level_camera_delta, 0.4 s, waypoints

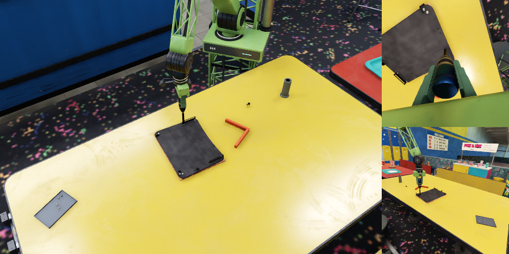R -71 1054 1121, 0 100 0, -26 0 96, 36. Base. Camera 1971, -2 73 68, 100 3 0

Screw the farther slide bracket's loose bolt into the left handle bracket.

R501500500500477500464 B500500500
